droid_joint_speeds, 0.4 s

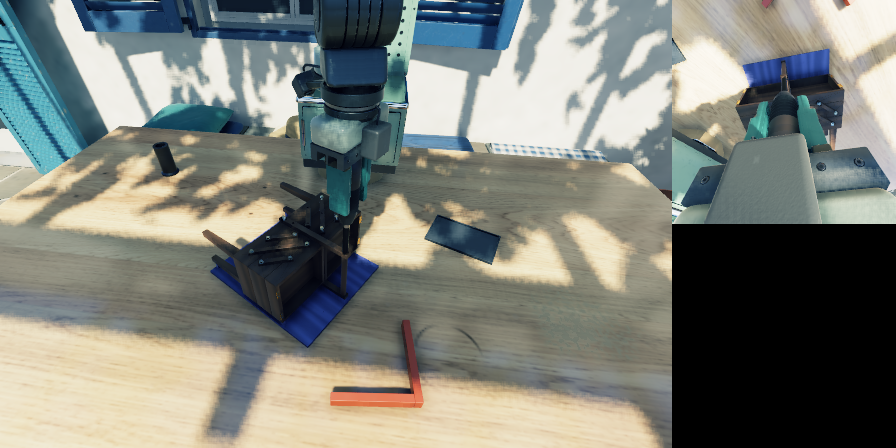R joints 5 31 17 108 -12 42 -43, 459 33 237, 1 1 -100, 87 -49 0, 32. Camera 816 61 502, -74 -9 -66, -14 99 1

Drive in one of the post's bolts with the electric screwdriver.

[0.00, 0.00, 0.00, 0.00, 0.00, 0.00, 0.00, 0.76]
